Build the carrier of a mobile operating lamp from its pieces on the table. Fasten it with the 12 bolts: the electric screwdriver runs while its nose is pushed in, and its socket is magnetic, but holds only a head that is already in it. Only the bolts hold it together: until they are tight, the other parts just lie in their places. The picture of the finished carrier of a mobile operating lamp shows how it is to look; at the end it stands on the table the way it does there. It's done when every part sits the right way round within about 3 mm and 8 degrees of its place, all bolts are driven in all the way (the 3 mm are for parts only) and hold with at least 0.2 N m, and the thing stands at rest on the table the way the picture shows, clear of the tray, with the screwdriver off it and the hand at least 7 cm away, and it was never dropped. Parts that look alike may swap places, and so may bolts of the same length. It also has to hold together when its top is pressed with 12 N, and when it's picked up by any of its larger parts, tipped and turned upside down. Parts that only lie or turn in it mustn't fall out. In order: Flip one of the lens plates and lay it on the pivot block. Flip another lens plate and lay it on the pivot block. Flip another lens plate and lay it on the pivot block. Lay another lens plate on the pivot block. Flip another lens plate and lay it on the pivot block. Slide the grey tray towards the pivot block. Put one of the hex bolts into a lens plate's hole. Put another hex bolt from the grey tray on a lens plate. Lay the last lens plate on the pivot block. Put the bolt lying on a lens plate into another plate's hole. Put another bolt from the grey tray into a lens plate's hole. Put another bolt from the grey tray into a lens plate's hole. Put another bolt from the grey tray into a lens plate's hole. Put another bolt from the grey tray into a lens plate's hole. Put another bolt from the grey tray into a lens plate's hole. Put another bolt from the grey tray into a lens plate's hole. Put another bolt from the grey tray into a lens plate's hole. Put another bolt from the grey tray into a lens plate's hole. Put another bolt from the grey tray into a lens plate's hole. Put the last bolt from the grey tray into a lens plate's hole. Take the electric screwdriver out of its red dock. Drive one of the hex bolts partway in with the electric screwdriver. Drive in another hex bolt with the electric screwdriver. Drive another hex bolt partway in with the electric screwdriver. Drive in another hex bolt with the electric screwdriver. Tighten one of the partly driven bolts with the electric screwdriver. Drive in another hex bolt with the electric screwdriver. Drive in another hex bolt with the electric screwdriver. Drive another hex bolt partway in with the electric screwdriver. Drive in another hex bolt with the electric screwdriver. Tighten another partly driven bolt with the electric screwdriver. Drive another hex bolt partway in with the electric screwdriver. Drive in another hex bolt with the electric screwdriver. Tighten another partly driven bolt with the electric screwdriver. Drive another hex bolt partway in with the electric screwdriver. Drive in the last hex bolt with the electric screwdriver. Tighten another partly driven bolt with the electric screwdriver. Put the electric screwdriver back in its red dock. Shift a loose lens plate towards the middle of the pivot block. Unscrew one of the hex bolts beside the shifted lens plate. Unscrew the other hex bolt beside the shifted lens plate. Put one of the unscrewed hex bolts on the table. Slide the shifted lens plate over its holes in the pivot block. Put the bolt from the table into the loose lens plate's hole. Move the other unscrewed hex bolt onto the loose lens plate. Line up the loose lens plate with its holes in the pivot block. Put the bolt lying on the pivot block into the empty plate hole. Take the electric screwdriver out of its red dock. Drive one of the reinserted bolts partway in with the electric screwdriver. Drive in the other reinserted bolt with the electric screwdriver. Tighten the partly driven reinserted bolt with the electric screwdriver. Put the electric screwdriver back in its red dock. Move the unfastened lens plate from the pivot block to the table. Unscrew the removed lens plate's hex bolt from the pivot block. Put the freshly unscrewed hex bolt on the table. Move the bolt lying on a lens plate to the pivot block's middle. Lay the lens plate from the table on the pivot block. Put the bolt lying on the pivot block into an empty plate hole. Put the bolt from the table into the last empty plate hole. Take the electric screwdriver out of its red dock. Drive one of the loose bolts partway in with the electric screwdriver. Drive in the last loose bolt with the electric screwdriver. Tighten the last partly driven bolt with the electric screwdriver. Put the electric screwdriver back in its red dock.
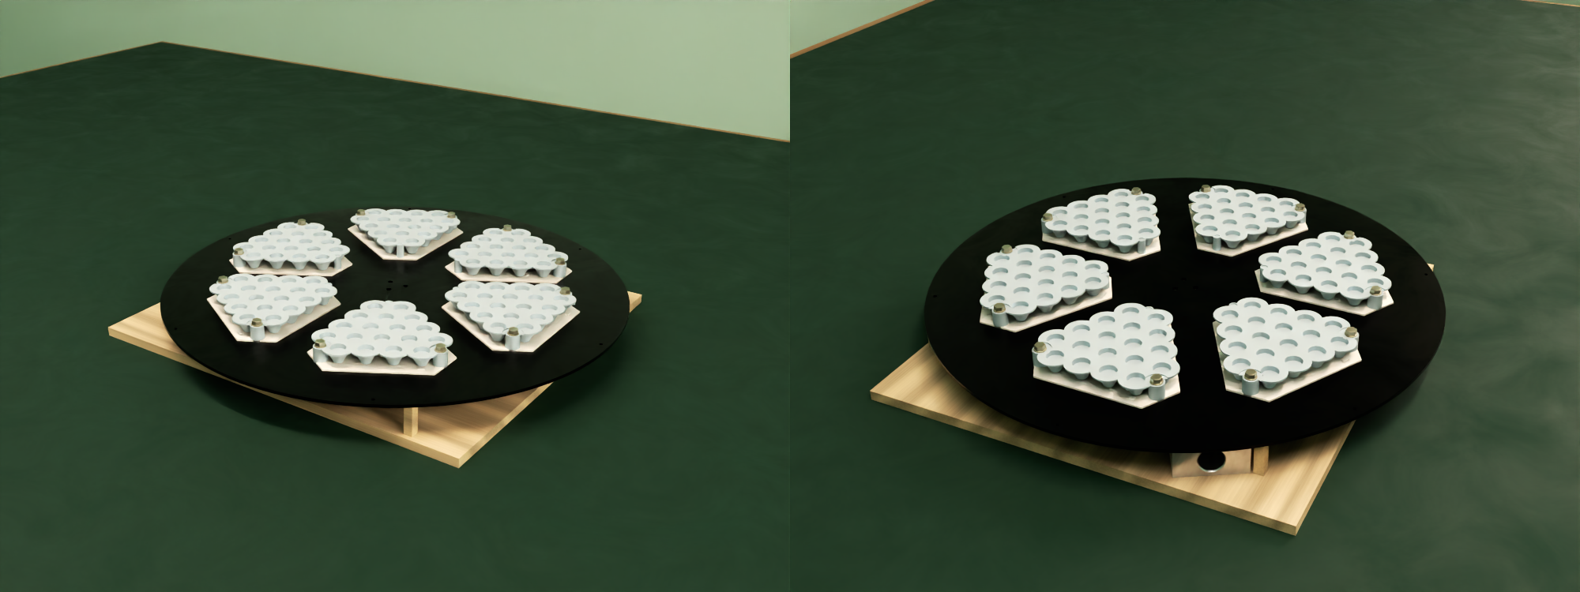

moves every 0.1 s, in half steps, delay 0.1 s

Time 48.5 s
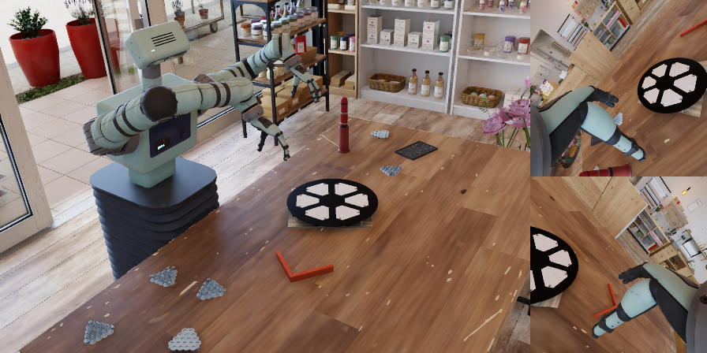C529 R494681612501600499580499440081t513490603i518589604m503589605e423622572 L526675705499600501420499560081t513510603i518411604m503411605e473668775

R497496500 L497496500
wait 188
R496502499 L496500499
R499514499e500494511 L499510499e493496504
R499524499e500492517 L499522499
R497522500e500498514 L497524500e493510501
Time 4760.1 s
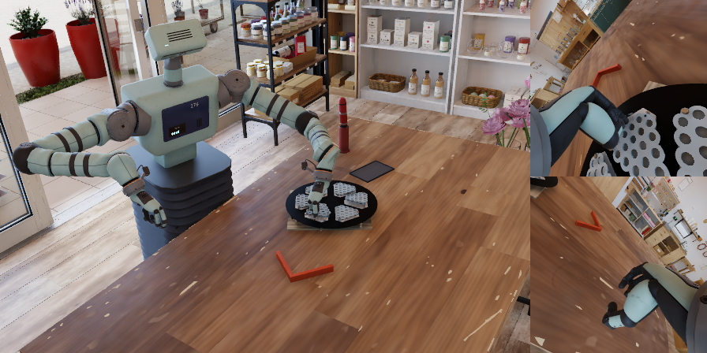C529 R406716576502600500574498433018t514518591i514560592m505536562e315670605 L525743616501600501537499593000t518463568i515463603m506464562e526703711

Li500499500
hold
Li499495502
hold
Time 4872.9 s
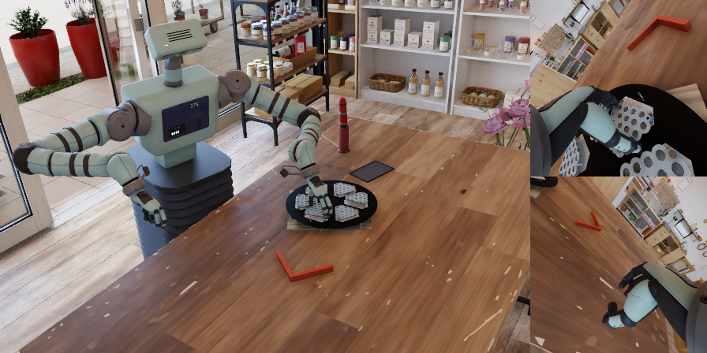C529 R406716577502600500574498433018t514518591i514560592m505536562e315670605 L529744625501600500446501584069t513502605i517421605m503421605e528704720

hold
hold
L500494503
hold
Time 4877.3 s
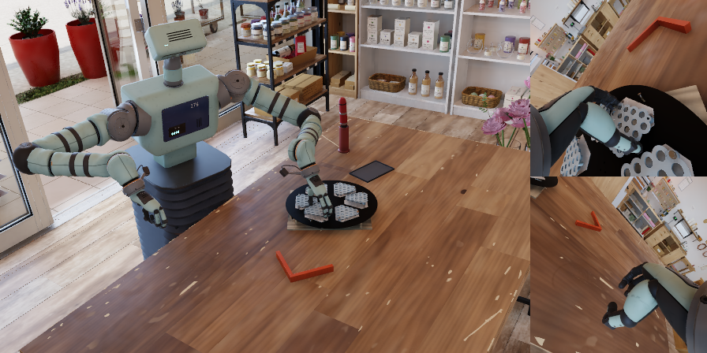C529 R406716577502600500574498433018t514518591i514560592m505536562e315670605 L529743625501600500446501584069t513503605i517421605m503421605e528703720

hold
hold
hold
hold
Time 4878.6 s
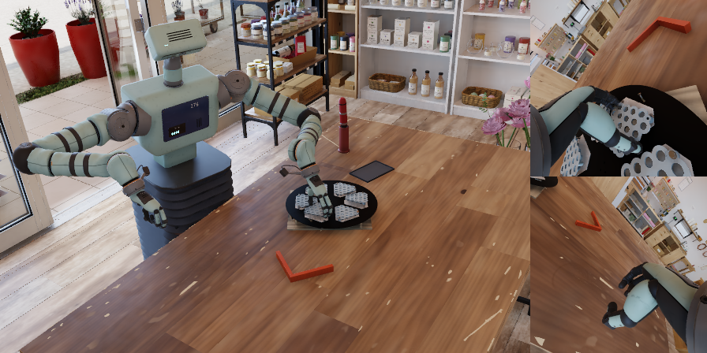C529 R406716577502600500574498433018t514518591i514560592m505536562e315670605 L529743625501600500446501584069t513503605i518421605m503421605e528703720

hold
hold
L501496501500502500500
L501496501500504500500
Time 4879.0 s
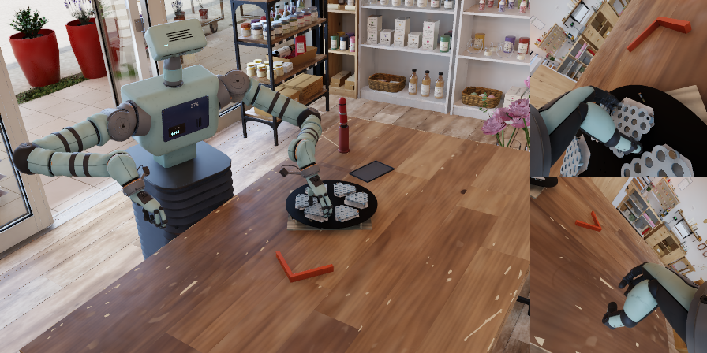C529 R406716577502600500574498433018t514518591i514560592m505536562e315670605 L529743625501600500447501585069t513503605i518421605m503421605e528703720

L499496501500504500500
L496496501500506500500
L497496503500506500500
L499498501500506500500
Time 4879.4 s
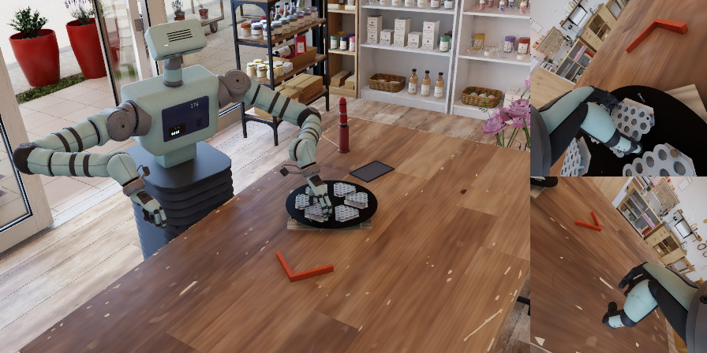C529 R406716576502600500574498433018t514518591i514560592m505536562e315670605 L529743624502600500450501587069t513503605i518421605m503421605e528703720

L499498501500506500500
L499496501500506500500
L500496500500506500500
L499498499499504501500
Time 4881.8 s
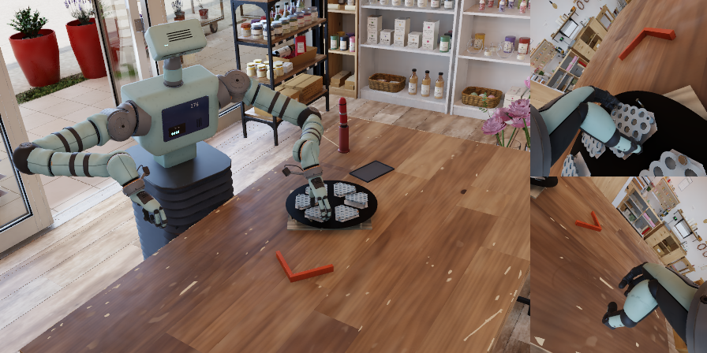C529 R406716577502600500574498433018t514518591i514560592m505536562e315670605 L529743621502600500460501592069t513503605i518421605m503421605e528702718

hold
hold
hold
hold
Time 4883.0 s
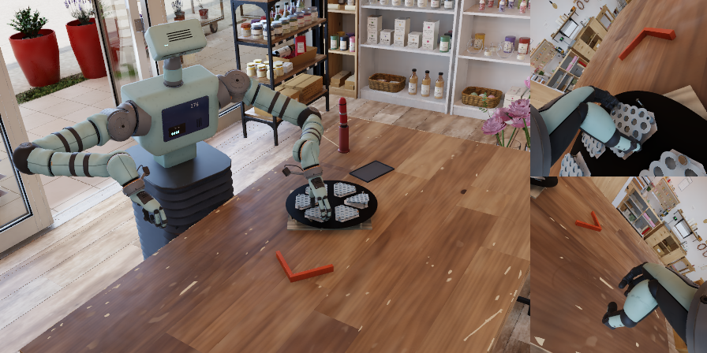C529 R406716576502600500574498433018t514518591i514560592m505536562e315670605 L529743621502600500460501592066t513500605i518422605m503422605e528702718

hold
hold
Lt500497500i500502500m500502500
hold
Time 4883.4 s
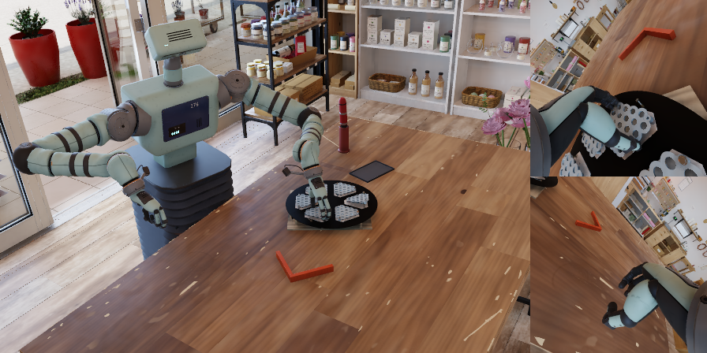C529 R406716576502600500574498433018t514518591i514560592m505536562e315670605 L529743621502600500460501592064t513499605i518423605m503422605e528702718

hold
Lt500497500
hold
hold
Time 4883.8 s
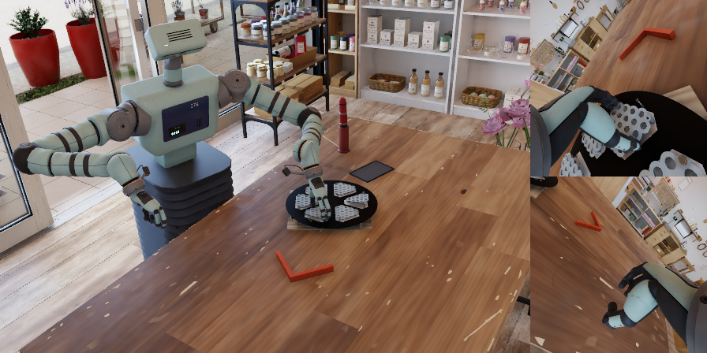C529 R406716576502600500574498433018t514518591i514560592m505536562e315670605 L529743621502600500460501592063t513499605i518423605m503423605e528702718

hold
hold
hold
hold
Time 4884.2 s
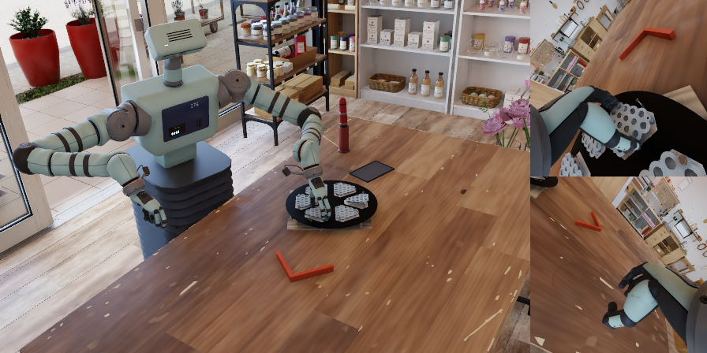C529 R406716577502600500574498433018t514518591i514560592m505536562e315670605 L529743621502600500460501592063t513499605i518423605m503423605e528702718

hold
hold
hold
hold
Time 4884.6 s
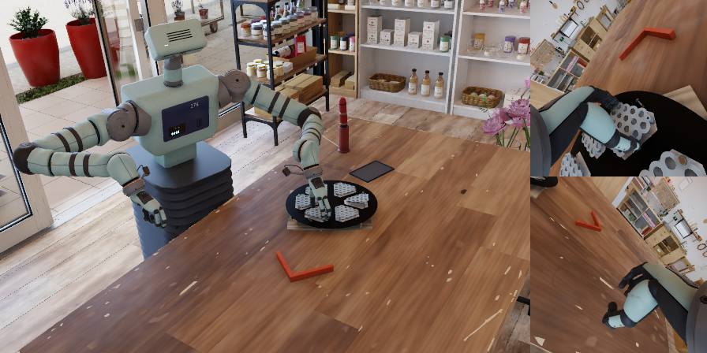C529 R406716576502600500574498433018t514518591i514560592m505536562e315670605 L529743621502600500460501592063t513499605i518423605m503423605e528702718

hold
hold
hold
hold
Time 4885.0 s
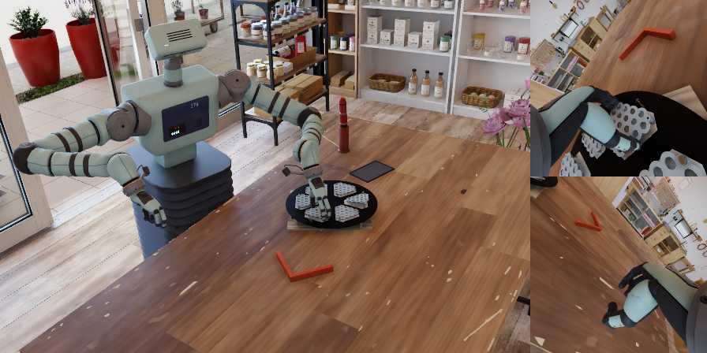C529 R406716576502600500574498433018t514518591i514560592m505536562e315670605 L529743621502600500460501592063t513499605i518423605m503423605e528702718

hold
hold
hold
hold
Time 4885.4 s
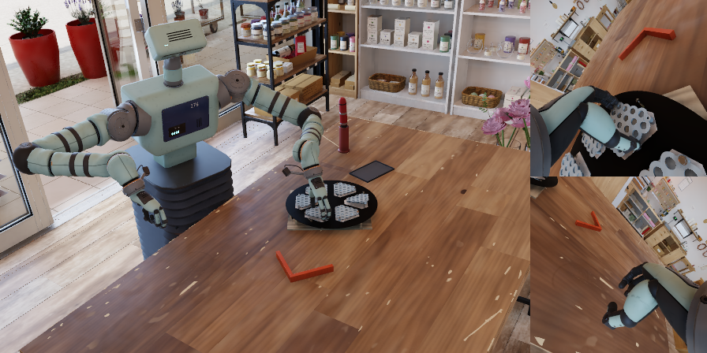C529 R406716576502600500574498433018t514518591i514560592m505536562e315670605 L529743621502600500460501592063t513499605i518423605m503423605e528702718

hold
hold
hold
hold
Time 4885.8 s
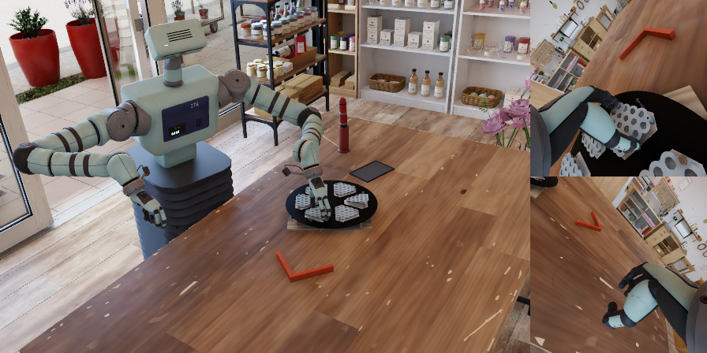C529 R406716576502600500574498433018t514518591i514560592m505536562e315670605 L529743621502600500460501592063t513499605i518423605m503423605e528702718

hold
hold
hold
hold
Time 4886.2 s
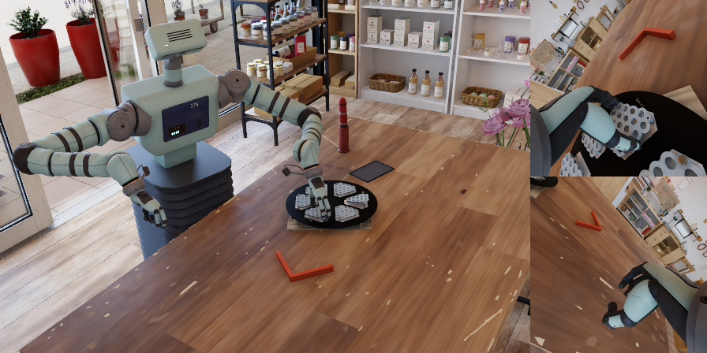C529 R406716576502600500574498433018t514518591i514560592m505536562e315670605 L529743621502600500460501592063t513499605i518423605m503423605e528702718

hold
hold
hold
hold
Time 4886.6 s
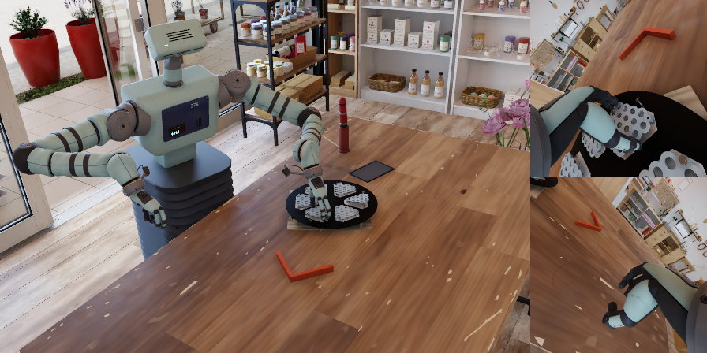C529 R406716576502600500574498433018t514518591i514560592m505536562e315670605 L529743621502600500460501592063t513499605i518423605m503423605e528702718

hold
L500498503
L499498504
hold
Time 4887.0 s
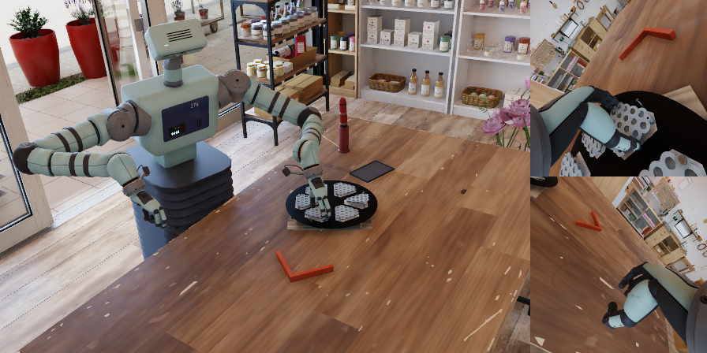C529 R406716576502600500574498433018t514518591i514560592m505536562e315670605 L529743621502600500460501592063t513499605i518423605m503423605e528702718

L500498503
hold
L500500503
hold
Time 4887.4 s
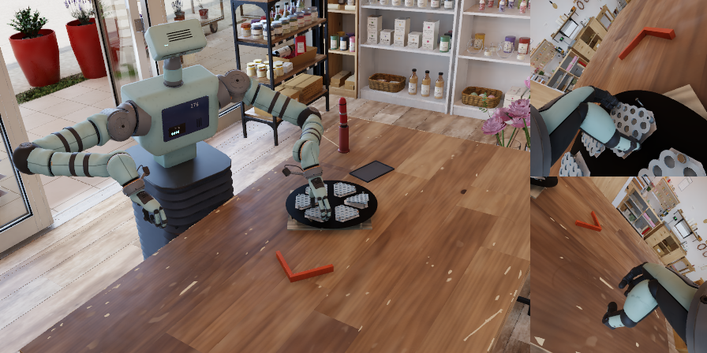C529 R406716577502600500574498433018t514518591i514560592m505536562e315670605 L529743621502600500460501592063t513499605i518423605m503423605e528702718

L499498501
L499498501
hold
L500498503
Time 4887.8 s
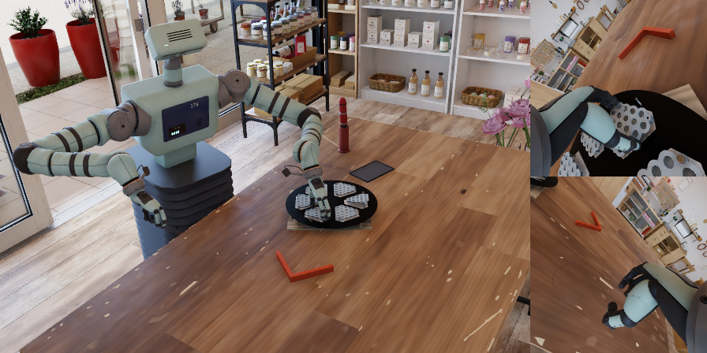C529 R406716576502600500574498433018t514518591i514560592m505536562e315670605 L529744621502600500460501592063t513499605i518423605m503423605e528702718

L499500501
hold
hold
hold
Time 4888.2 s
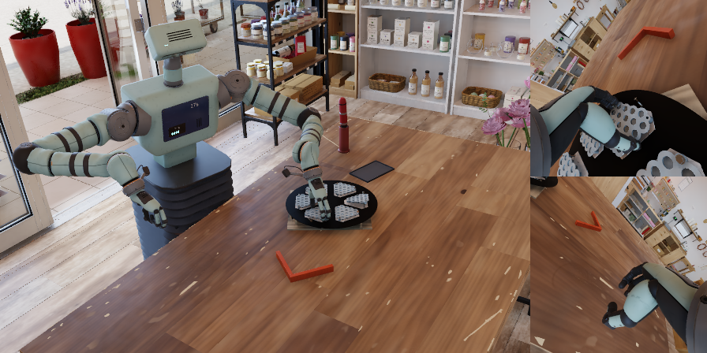C529 R406716577502600500574498433018t514518591i514560592m505536562e315670605 L529744621502600500460501592063t513499604i518423605m503423605e528703718

hold
hold
hold
hold
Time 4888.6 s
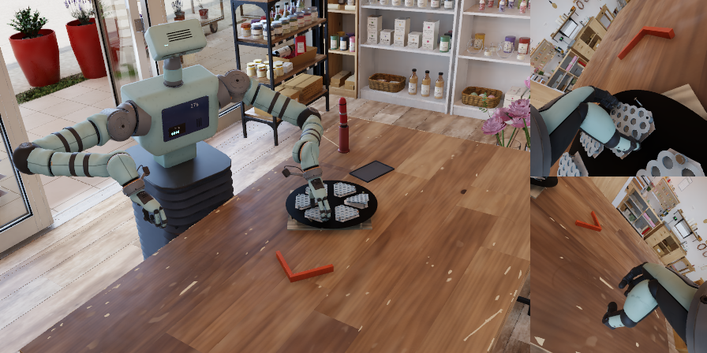C529 R406716577502600500574498433018t514518591i514560592m505536562e315670605 L529744621502600500460500592063t513499604i518423605m503423605e528703718

hold
hold
Lt500498500
hold
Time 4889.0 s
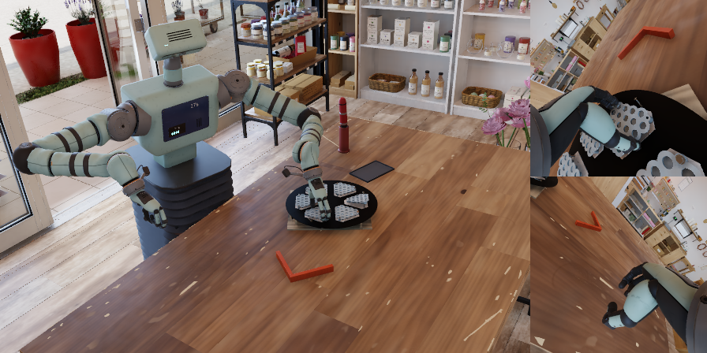C529 R406716577502600500574498433018t514518591i514560592m505536562e315670605 L529744621502600500460500592063t513499604i518423605m503423605e528703718

hold
hold
Lt500499500
Li500501500
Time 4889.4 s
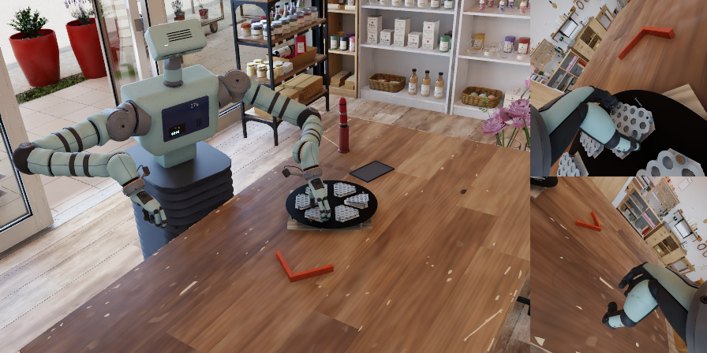C529 R406716577502600500574498433018t514518591i514560592m505536562e315670605 L529744621502600500460500592063t512499604i518423605m503423605e528703718

hold
Lm501500500
hold
hold
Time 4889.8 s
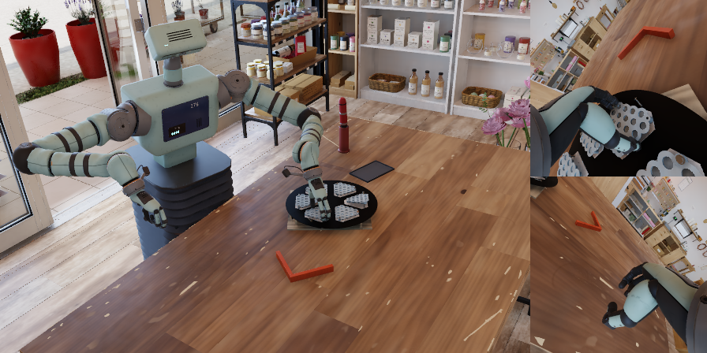C529 R406716576502600500574498433018t514518591i514560592m505536562e315670605 L529744621502600500460501592064t512499604i518423605m504423605e528703718

Lt501499500
Lm499500500
hold
hold
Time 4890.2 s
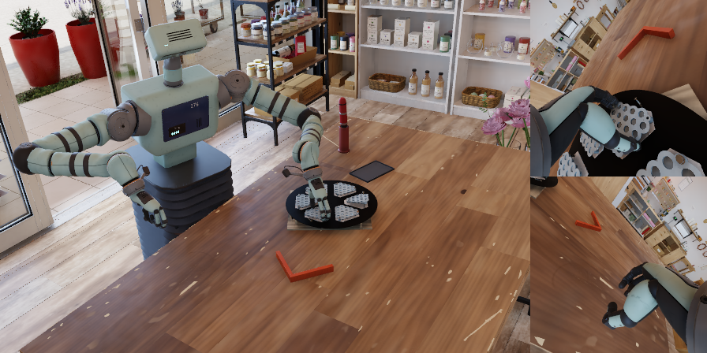C529 R406716577502600500574498433018t514518591i514560592m505536562e315670605 L529744621502600500460501592064t513499604i518423605m503423605e528703718

hold
hold
Li500500501
hold
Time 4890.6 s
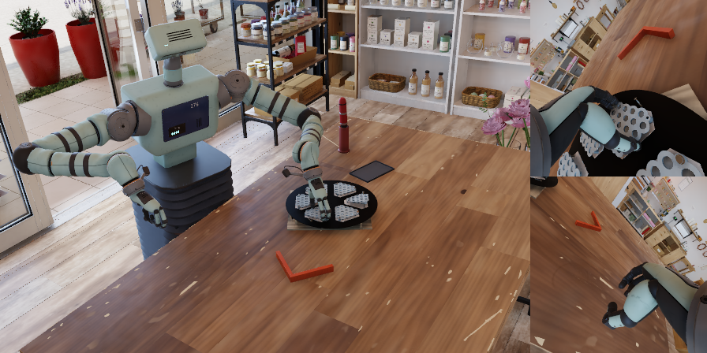C529 R406716577502600500574498433018t514518591i514560592m505536562e315670605 L529744621502600500460501592064t513499604i518423605m503423605e528703718

hold
Li500502500m501501500
Lt500497501i500503500
Lt500496501m500502500
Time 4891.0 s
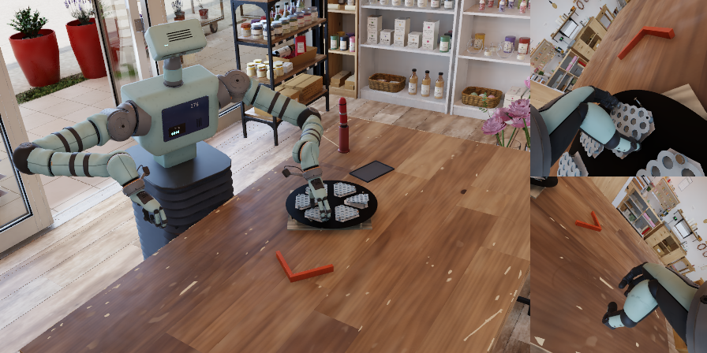C529 R406716577502600500574498433018t514518591i514560592m505536562e315670605 L529744621502600500460501592064t513499604i518423606m503423605e528703718

Lt500497500
L500496503t500499500i500499500m499500500
Lt500501500m500499500
Lt500502500i500498500m500497500
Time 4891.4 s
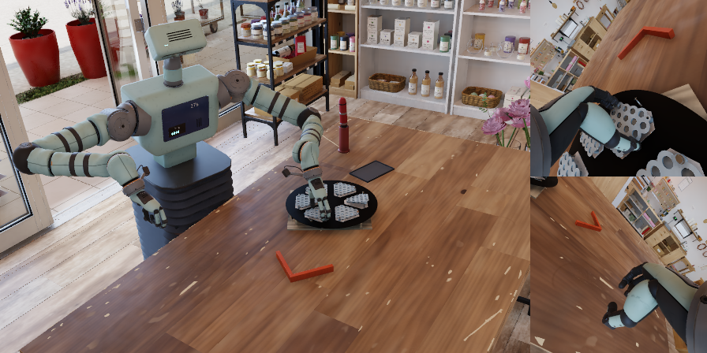C529 R406716577502600500574498433018t514518591i514560592m505536562e315670605 L529744621502600500460501592064t513499604i518423606m503423605e528703718

Lt500503500i500497500m500497500
Lt500503500i500497500m500496500
Lt500507500i500494500m500494500
Lt500505500i500496500
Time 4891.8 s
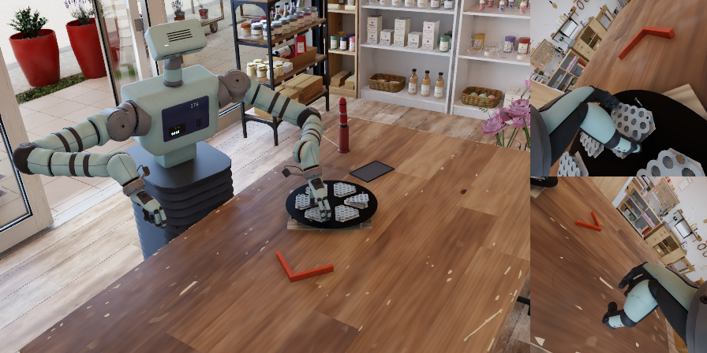C529 R406716577502600500574498433018t514518591i514560592m505536562e315670605 L529744621502600500460501592071t512503604i518420606m503419605e528703718

Lt500502500i500497500
hold
hold
hold
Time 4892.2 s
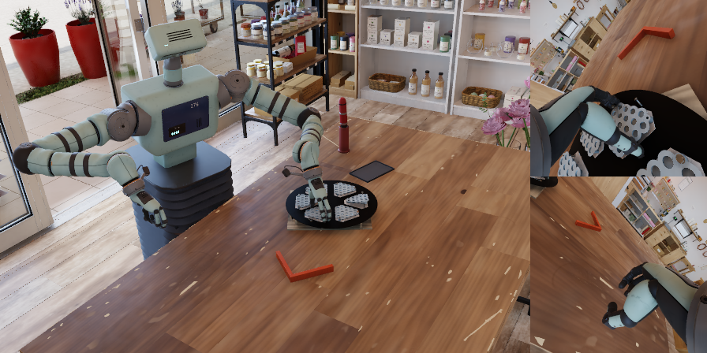C529 R406716576502600500574498433018t514518591i514560592m505536562e315670605 L529744621502600500460501592078t512506604i518416606m503415605e528703718

hold
hold
hold
hold
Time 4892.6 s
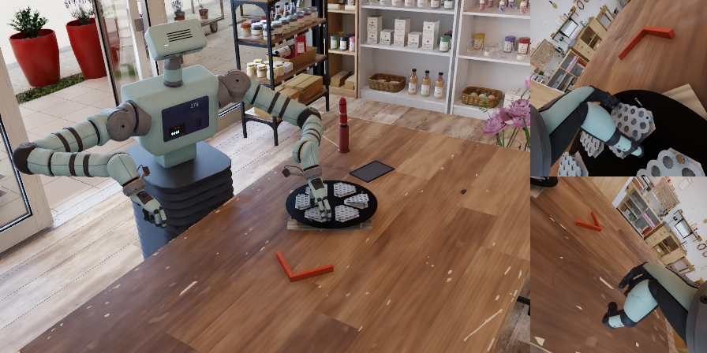C529 R406716576502600500574498433018t514518591i514560592m505536562e315670605 L529744621502600500460501592078t513506604i518416606m503415605e528703718

hold
hold
hold
hold
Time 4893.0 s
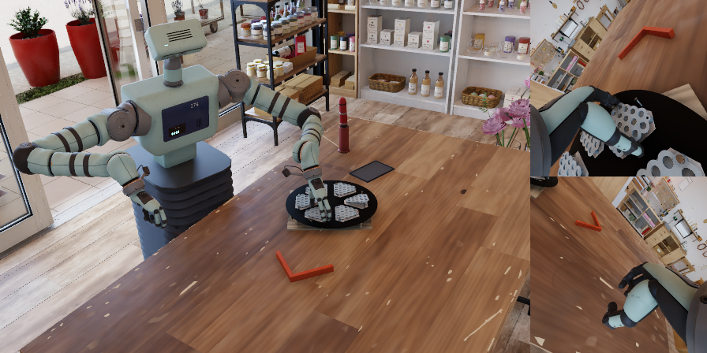C529 R406716576502600500574498433018t514518591i514560592m505536562e315670605 L529744621502600500460501592078t513506604i518416606m503415605e528703718

hold
hold
hold
hold
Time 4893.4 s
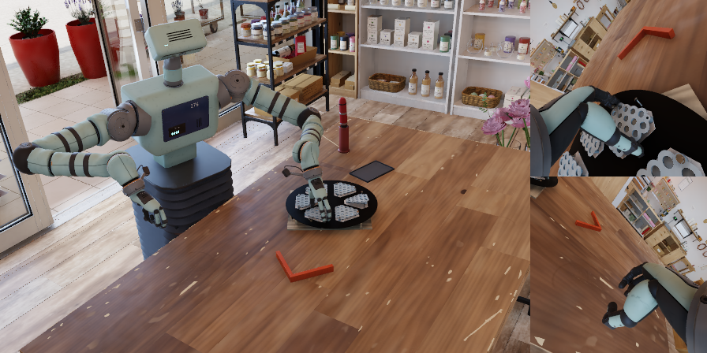C529 R406716576502600500574498433018t514518591i514560592m505536562e315670605 L529744621502600500460501592078t513506604i518416606m503415605e528703718

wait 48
L499494501
L499492501
L500490503
L500488503
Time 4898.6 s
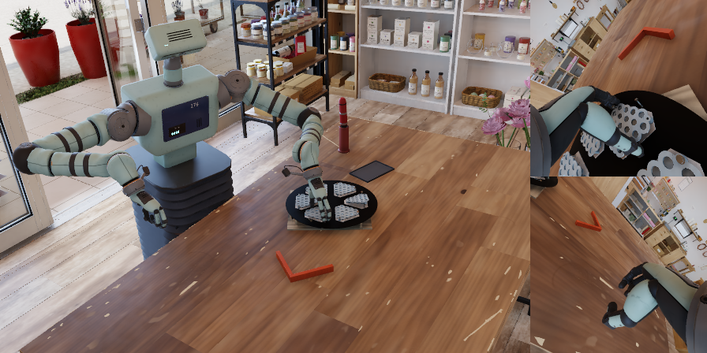C529 R406716576502600500574498433018t514518591i514560592m505536562e315670605 L529743621502600500460501592078t513506604i518416606m503415605e528702718

L499484501
L499478501
L499472501
L500468500500502500500
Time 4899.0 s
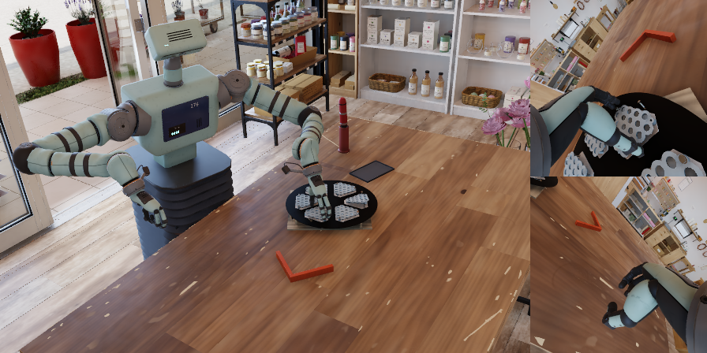C529 R406716576502600500574498433018t514518591i514560592m505536562e315670605 L529739621502600500460501592078t513506604i518416606m503415605e529700718

L500466497500506500500
L499470493500514500500
L497480489500526500500
L497490486500534500500
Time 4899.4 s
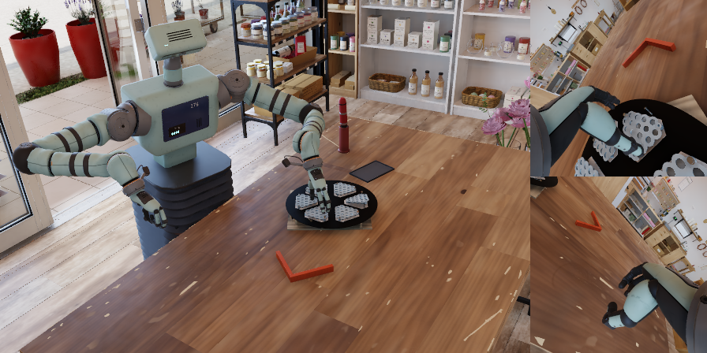C529 R406716577502600500574498433018t514518591i514560592m505536562e315670605 L528734620502600500468500595078t513506604i518416606m503415605e530697716

L496490484501536501500
L496490484501536501500
L494490486500538500500
L494492486500538500500
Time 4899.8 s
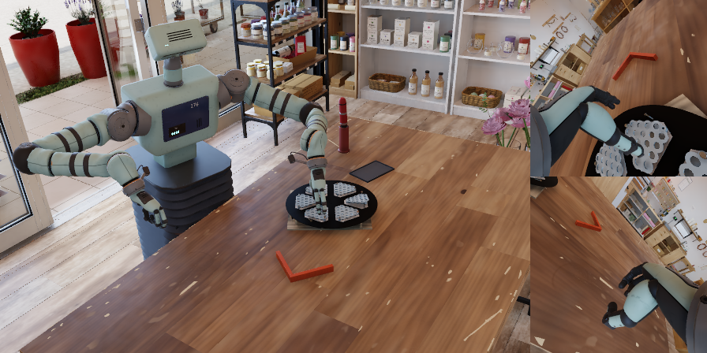C529 R406716576502600500574498433018t514518591i514560592m505536562e315670605 L527732615501600501496499600078t513506604i518416606m503415605e530695713

L494492486500536500500
L494492486500534500500
L494494489500528500500
L496494493500520500500
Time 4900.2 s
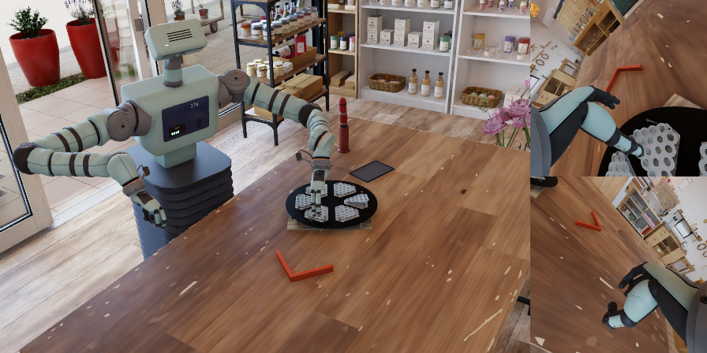C529 R406716576502600500574498433018t514518591i514560592m505536562e315670605 L526731611502600501523499597078t513506604i518416606m503415605e529695708

L497496497
hold
hold
hold
hold
